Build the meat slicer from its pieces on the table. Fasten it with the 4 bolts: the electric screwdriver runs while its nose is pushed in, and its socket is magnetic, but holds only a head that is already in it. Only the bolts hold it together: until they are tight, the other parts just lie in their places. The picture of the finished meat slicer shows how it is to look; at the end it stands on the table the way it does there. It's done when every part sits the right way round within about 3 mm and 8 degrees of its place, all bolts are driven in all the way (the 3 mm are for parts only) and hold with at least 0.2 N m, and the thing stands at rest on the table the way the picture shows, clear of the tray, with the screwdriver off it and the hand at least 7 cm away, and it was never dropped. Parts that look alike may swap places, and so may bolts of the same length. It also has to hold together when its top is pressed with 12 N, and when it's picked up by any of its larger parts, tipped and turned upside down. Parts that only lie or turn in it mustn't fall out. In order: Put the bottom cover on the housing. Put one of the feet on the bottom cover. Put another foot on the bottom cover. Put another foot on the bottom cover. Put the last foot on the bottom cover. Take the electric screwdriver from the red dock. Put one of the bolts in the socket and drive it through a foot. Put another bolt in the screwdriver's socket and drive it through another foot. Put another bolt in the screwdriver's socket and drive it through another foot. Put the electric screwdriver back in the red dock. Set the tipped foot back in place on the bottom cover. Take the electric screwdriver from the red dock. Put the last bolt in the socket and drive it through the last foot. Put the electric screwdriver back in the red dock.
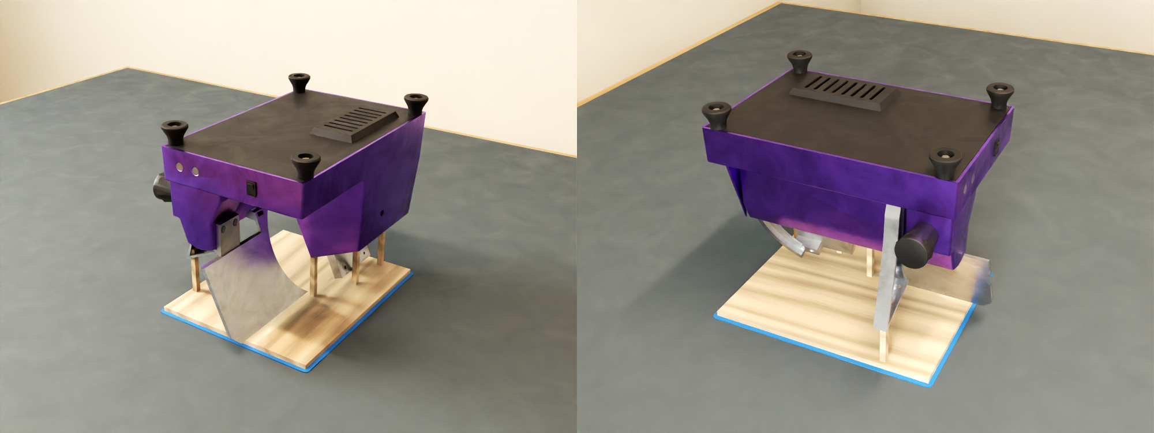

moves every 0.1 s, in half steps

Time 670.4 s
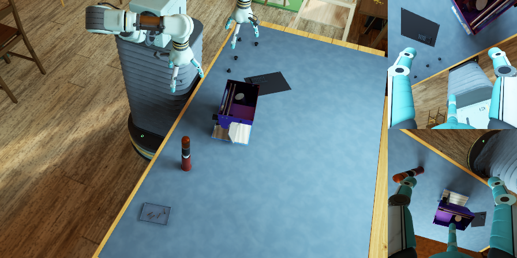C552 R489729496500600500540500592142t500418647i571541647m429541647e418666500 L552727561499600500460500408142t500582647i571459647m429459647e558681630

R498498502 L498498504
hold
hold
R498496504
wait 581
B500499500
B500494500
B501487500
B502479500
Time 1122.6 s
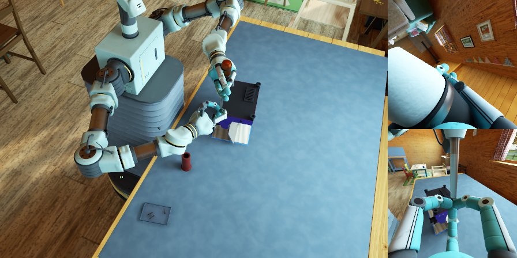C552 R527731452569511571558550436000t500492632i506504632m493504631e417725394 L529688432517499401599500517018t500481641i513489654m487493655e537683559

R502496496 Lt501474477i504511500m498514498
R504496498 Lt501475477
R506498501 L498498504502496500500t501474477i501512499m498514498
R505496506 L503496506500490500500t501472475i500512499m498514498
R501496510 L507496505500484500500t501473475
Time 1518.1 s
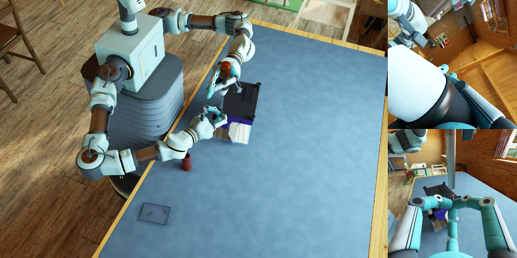C552 R527735451569512571558550435000t500491631i507504631m493504630e418729394 L517689435454502411589498454017t500480640i509489654m487493654e546707555

Lt507485488i501509496m503510497
Lt507486488i501508498
Lt507486488i503507499m500509498
Lt507487489i505505501m498508499
Lt507487489m497507500
Lt507488491i506504502
Lt507488490m497507500
Lt507486489
Lt507487489i504505501m498508500
Lt507486489i504505501m498508500
Lt507487489m496507500
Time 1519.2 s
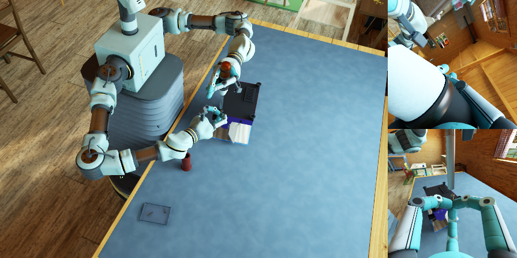C552 R527735451569512571558550435000t500491631i507504631m493504630e418729394 L517689435454502411589498454021t500479639i512489654m484492656e546707555

Lt507486489
Lt507487489m498508499
Lt507486489
Lt507487489i501506500m499509499
Lt507486489m500509499
Lt507487489i501507500
Lt507486489i501507500
Lt507487489i502507500
Lt507486489i502506500
Lt507486489
Lt507486489i501507500
Lt507485488
Lt507485488m502510498
Lt507485488i501508500
R496494504 Lt507485488i500509499m503511497
R494488503 Lt507486488i498509499m503511497
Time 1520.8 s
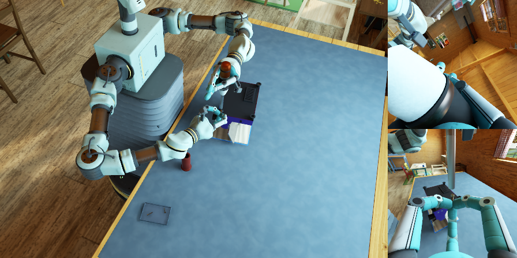C552 R527735451569512571558550435000t500491631i507504631m493504630e418729394 L517689435454502411589498454025t500480640i518484657m485492655e546707555

R494482503 Lt507485488i497510499
R494480503 Lt507486489i496511498m502510498
R496482504 Lt507486489
Lt507486489i498510499
Lt507485488i498510498m500508499
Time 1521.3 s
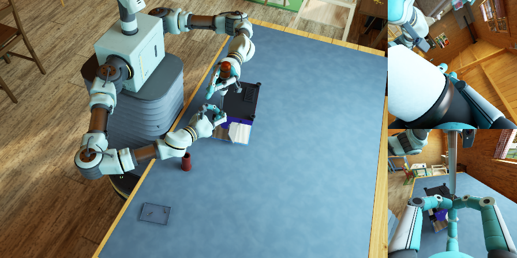C552 R527733451569512571558550435000t500491631i507504631m493504630e417728394 L517689435454502411589498454019t500480640i514487656m488494654e546707555

Lt507485488m499508499
Lt507485488i497511498m499508499
Lt507485488m498508499
Lt507485488
Lt507485488m498508499
Lt507485488
Lt507485488
Lt507485488
Lt507485488i500509499
Lt507485488
Lt507485488
Lt507485488
Lt507485488
Lt507485488i501509499m499508500
Lt507485488
Lt507485488m500508499
Lt507485488m499508499
Lt507485488
Lt507485488m501509499
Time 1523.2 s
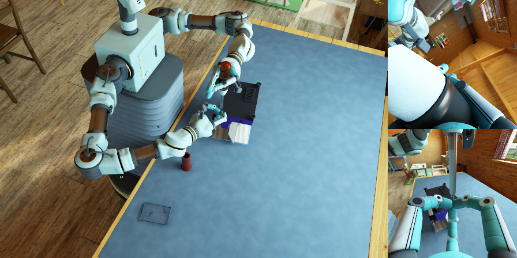C552 R527732451569512571558550435000t500491631i507504631m493504630e417728394 L517689435454502411589498454023t500480640i512488655m481490657e546707555

Lt507485488
Lt507485488i502508499m502509499
Lt507485488
R498494504 Lt507485488
R498490504 Lt507485488i500508499m504512497
R498488504 Lt507485488i499508499m505512497
R499488506t500502500i497498499 Lt507485488m506513497
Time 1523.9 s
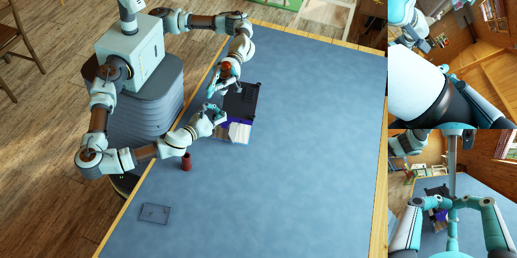C552 R527732451569512571558550435000t500492631i507504631m493504631e417728394 L517689435454502411589498454021t500480640i511489654m483490656e546707555

R497490506t500502499i497498498m503498498 Lt507485488m503511497
R494492505t500503498i496497497m505497497 L498498504t507485488i501507500m505512496
R494494501t500504498i495496496m506496496 Lt507485488m503511497
R496494496m507496496 Lt507485488i502507500m504512496
R502494496t500504497i494496495m508496495 Lt507485488i502507500m502511496
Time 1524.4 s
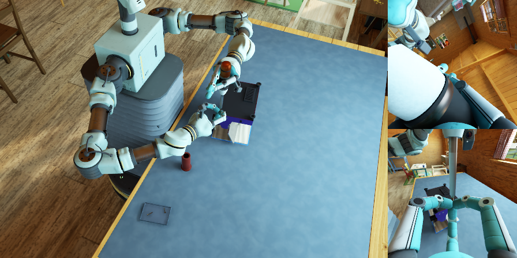C552 R526731451569512571558550435000t500492632i506504632m492504631e417728394 L517689435454503411589499454021t500480640i513488655m484491656e546706556

R506494497t500505496i493495494m509495494 Lt507485488m504512496
R508496503m509495493 Lt507485488m501511496
R507496507t500506496i492494493m510494493 Lt507485488m500510496
R503496510t500506495m511494492 Lt507485488m500509496
R497496512t500507495i491494492 Lt507485488m498508498
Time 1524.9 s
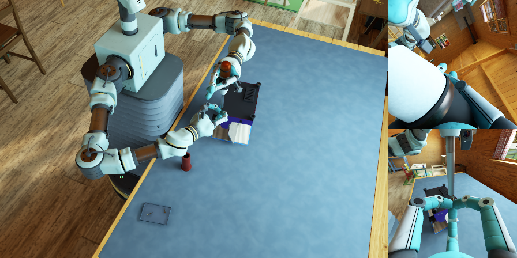C552 R528731451569512571558550435000t500492631i506505631m493504631e418728394 L517689435454503411589498454017t500480640i515486656m492496651e546706556

R493494511i490493491m511494491 Lt507485488m495506500
R489496509t500508494m512493490 Lt507485488m493505501
R490496503i489492490 Lt507485488i499509499m494505502
R492494499 Lt507485488m494504502
R496494496m513493490 Lt507485488
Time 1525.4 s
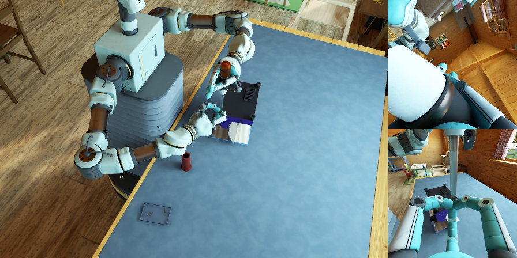C552 R526731451569512571558550435000t500493631i505505631m493504631e417728394 L517689435454503411589499454020t500480640i514486656m487494654e546706556

R502492498 Lt507485488
R504492502 Lt507485488
Lt507485488i499510499m498505500
Lt507485488i498511498m497505500
Lt507485488
R498494504 Lt507485488m498506500
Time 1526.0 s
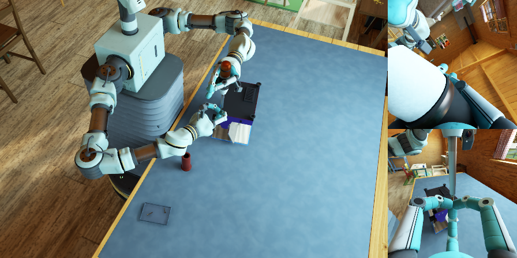C552 R527731451569512571558550435000t500493631i505505631m493504631e417728394 L517689435454503411589498454020t500480640i513487656m486493654e546706556

Lt507485488
Lt507485488m499506500
Lt507485488
Lt507485488i502509499m499507500
Lt507485488m498507500
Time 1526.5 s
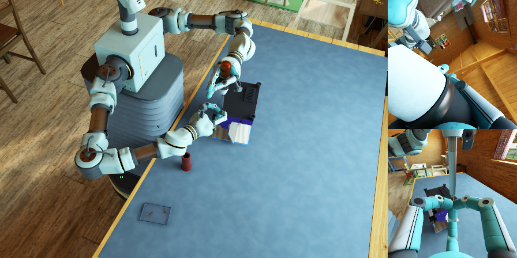C552 R527731451569512571558550435000t500493631i505505631m493504631e417728394 L517689435454503411589498454022t500480640i511489655m482490656e546706556

Ri490491490 Lt507485488m500508499
Lt507485488i501508499
Lt507485488m502510498
Lt507485488i501508499
Lt507485488i501508499m501509499
Lt507485488m501509499
Lt507485488i501507500m501510499
Lt507485488m500510499
Lt507485488i502507500
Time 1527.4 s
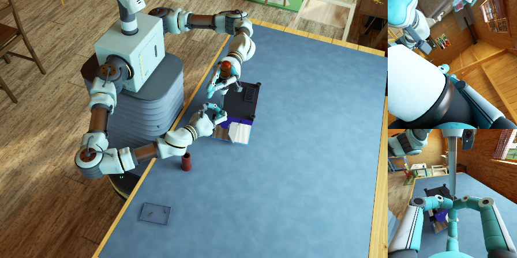C552 R527731451569512571558550435000t500493631i506505631m493504631e417728394 L517689435454503411589498454023t500480640i511489655m480489657e546706556

Lt507485488i503506501m502511498
Lt507485488i503506501
Lt507485488i502506500m502511498
Lt507485488i502507500m502511498
Rm513494489 Lt507485488i499509499m503511497
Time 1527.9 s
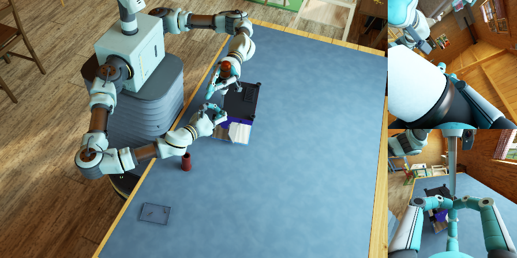C552 R527731451569512571558550435000t500493631i506505631m493504631e417728394 L517689435454503411589498454025t500480640i517484657m483491656e546706556

Lt507485488i498510499m503511497
R498496502 Lt507485488i498510499m502511497
R498500500 Lt507485488m502510498
R498502500 Lt507485488i498510498m502510498
R498502500 Lt507485488
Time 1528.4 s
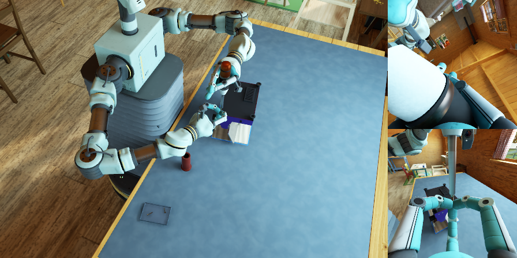C552 R527732451569512571558550435000t500493631i506505631m493504631e417728394 L517689435454503411589498454020t500480640i515486656m488494654e546706556

R498502502 L500496502500494502500t507485488i499510498m500509498
L506496499500480500500t507485488i499510498m499509499
Rt500506496i494492494m509496493 L512494497500468500500t507485488i499510498m499508499
Rt500503497i497494496m505497496 L516494497500462500500t507485488i498510498m499508499
Rt500501499i500496498m502499498 L516494499500460500500t507485488i498510498m498508499
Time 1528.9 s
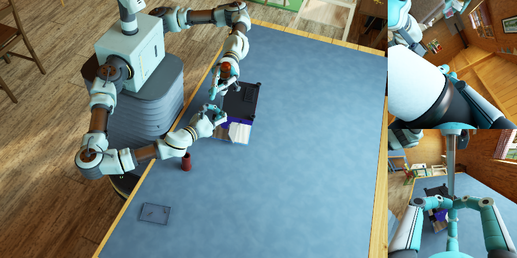C552 R527732451569512571558550435000t500492631i506504632m494504631e417728394 L520689433469503405595499469016t500480640i510490654m488494654e545698559

L516496499500460500500t507485488i499509499
Rt500503499i498496498m503498499 L516494501500466500500t507485488i501509499m496507500
R498496502 L512494503500476498500t507485488
Lt507485488i501508500
Lt507485488i502508500
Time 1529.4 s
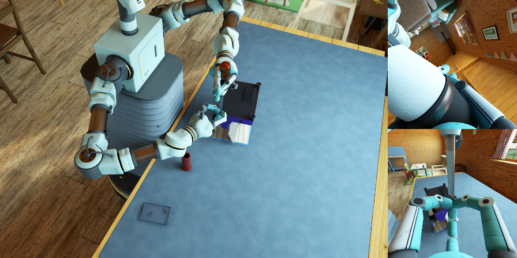C552 R527732450569512571558550435000t500492632i507504632m494503632e417728394 L523689432487502401599499487018t500480640i509490654m484492655e537679561

Ri497496497 Lt507485488i502508500m499508499
L498496504t507485488i504507500
Ri496497497 Lt507485488
Lt507485488i504507500
Rm504498497 Lt507485488
Lt507485488
Lt507485488m500509499
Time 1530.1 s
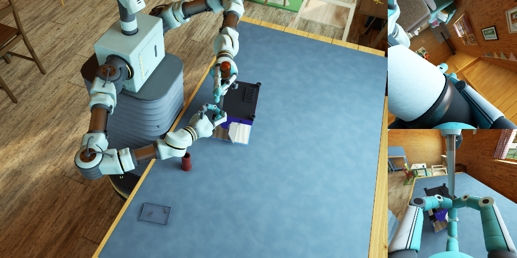C552 R527732451569512571558550435000t500492632i507504632m494503632e417728394 L523689432488502401599498488022t500480640i513487655m484492656e537678561

Lt507485488i502508500
Lt507485488i501508500
Lt507485488
Lt507485488i500509499
Lt507485488i501508499m501509499
Lt507485488i500508499
Lt507485488i498510499m503510498
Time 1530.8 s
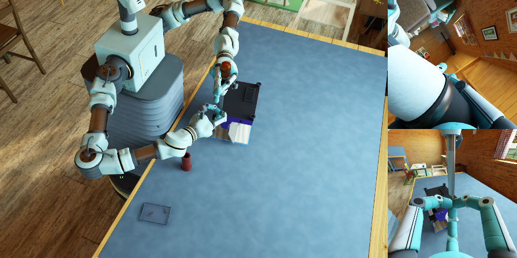C552 R527732451569512571558550435000t500492632i507504632m494503632e417728394 L523689432488502401599498488025t500480640i515486656m481490657e537678561

Lt507485488i497510499
Ri496498497 Lt507485488i497510499m504511497
Lt507485488i498509499
Lt507485488i497511498
Lt507485488i496511498
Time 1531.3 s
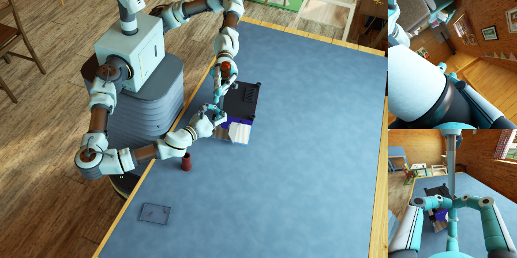C552 R527732451569512571558550435000t500492632i507504632m494503632e417728394 L523689432488502401599498488021t500480640i515486656m486493655e537678561

Lt507485488i498510498
Lt507485488i498510498
R499496506 Lt507485488i497510498
R499492510 Lt507485488i498510498
R497492512 Lt507485488
R497492512t500503498 Lt507485488
R495492508i496498497 Lt507485488i500509499m499508499
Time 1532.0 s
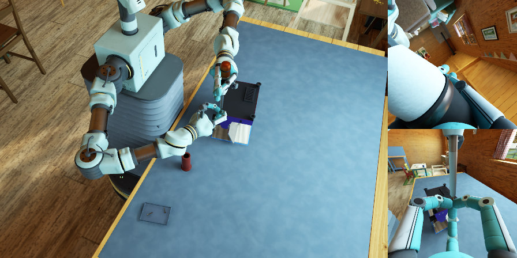C552 R527732452569512571558550435000t500492632i507504632m493504632e417728394 L523689432488503401599498488017t500480640i510489654m486493655e537677561

R494494505 Lt507485488
R496496500 Lt507485488
R500496498 Lt507485488i501508500m498508500
R504496498 Lt507485488i502508500
R506496499 Lt507485488i503508500m499508499
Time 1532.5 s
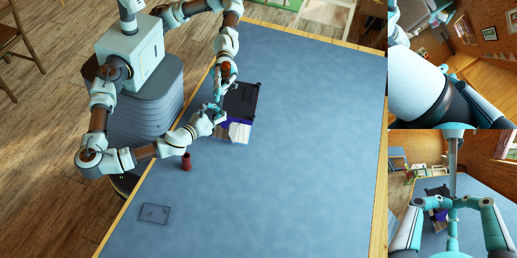C552 R527731451569512571558550435000t500492632i507504632m494504632e417728394 L523689432488503401599499488023t500480640i512488655m482490656e537677561

R504496504e510496499 Lt507485488m499508499
R503496508 Lt507485488m502510498
R499496510i496497497 Lt507485488m502511498
R495494512 Lt507485488
R491494511 Lt507485488i499509499m503512498
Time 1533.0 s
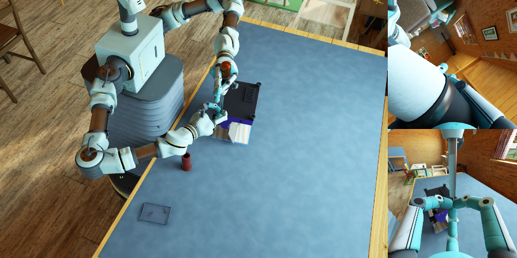C552 R527731452569512571558550435000t500492632i507505632m494504632e418727394 L523689433488503401599498488024t500480640i514488656m482489657e537678561

R489496507 Lt507485488m503512497
R490496503 Lt507485488i499509499
R494496499 Lt507485488i499508499
R500494498 Lt507485488i498509498m503512497
R504494500 Lt507485488m501511497
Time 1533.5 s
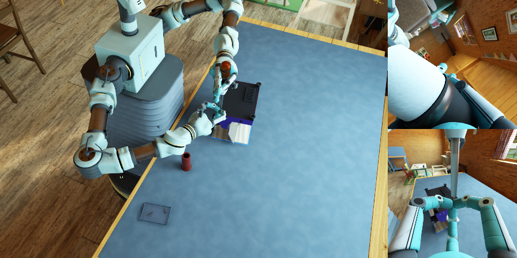C552 R526731452569512571558550435000t500492632i507505632m493504632e417727394 L523689432488503401599499488023t500480640i514487656m483490656e536677561

R504494504 Lt507485488i498510498m503512496
Lt507485488m501511497
Lt507485488m500511496
Lt507485488i500509499m499510496
Lt507485488m500510496
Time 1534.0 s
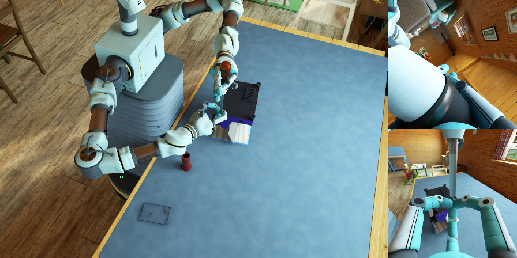C552 R527731452569512571558550435000t500492632i507505632m493504632e417727394 L523689432488503401599499488017t500480640i511489655m488495653e536678561

Lt507485488m497507498
Lt507485488i501508499m495505500
Lt507485488m493504502
Lt507485488m495505501
Lt507485488i501508499m494504502
Lt507485488m496505501
Lt507485488
Lt507485488i501508500
Lt507485488i502508500m498506500
Lt507485488i502507500
Lt507485488i504507501m499506500
Lt507485488
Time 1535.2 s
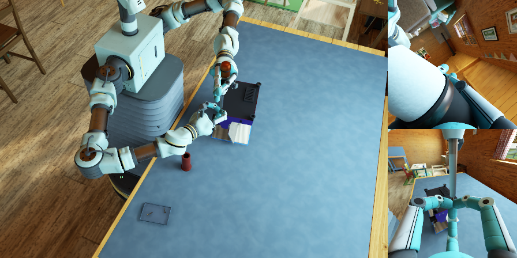C552 R527731452569512571558550435000t500492632i506505632m493504632e417727394 L523689432488503401599499488021t500480640i513488655m485492655e536678561

Lt507485488i502507500
Lt507485488i502507500m499506500
Lt507485488i501508500
Lt507485488
Lt507485488i499510499m502509498
Lt507485488i499510499m503510498
R498498502 Lt507485488i498510499m502510498
R498502502 Lt507485488
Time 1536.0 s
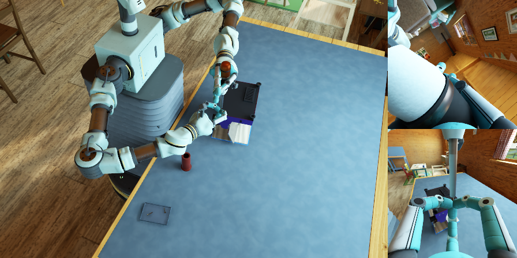C552 R527731452569512571558550435000t500492632i506505632m493504632e417727394 L523689432488503401599499488025t500480640i517485657m484491656e536678561

R498504502 Lt507485488i497511498m501510498
R498506502 Lt507485488
L502494502500488500500t507485488i497511498
L508494501500476500500t507485488i496511497
L512494501500464500500t507485488m499509499
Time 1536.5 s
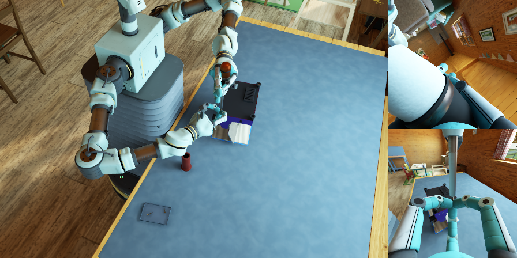C552 R527732451569512571558550435000t500492632i507504632m494504632e417728394 L524690432493502400600499493019t500480640i512488655m486492655e534674561

L518494502502460500500t507485488
L520494504502458500500t507485488
L523494506502458500500t507485488i502508500m499510499e412424462
L519494506502468500500t507485488i502507500
Lt507485488m499510499
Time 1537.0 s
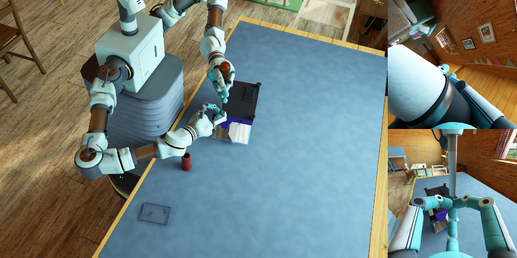C552 R527732451569512571558550435000t500492632i507504632m494504632e417727394 L528689432517502401599499517019t500480640i510489654m485491656e518658555

Lt507485488i500508499
Lt507485488
Lt507485488
Lt507485488
Lt507485488i502507500
Lt507485488
Lt507485488m501511498
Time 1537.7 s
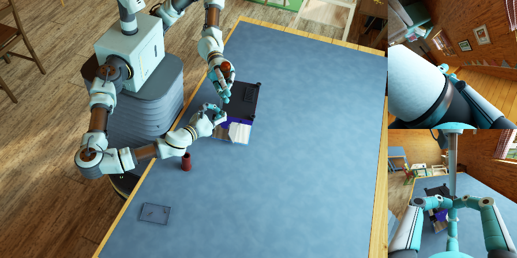C552 R527732451569512571558550435000t500492632i507504632m494504632e417727394 L529689432522502403597499522021t500480640i512488655m483491656e516657554

Lt507485488
Lt507485488m501511498
Lt507485488m501511498
Lt507485488m501511498
Lt507485488i500508499
Lt507485488
Lt507485488
Lt507485488
Lt507485488
Lt507485488m500511498
Lt507485488i501507500
Lt507485488
Lt507485488m499510499
Lt507485488i499508499m499509499
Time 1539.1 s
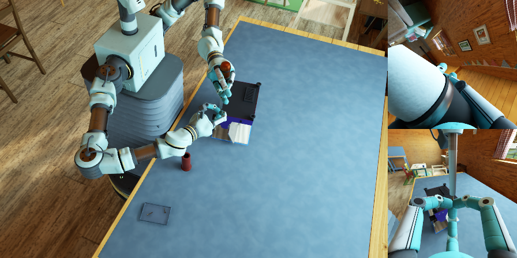C552 R527732451569512571558550435000t500492632i507504632m494504632e417727394 L529689432522502403597499522022t500480640i515486656m485493655e516657554

Lt507485488i499508499m499509499
R498496504 Lt507485488
R498492504 Lt507485488i499509499
R498490504 Lt507485488i498509499
R497490506 Lt507485488m501510498
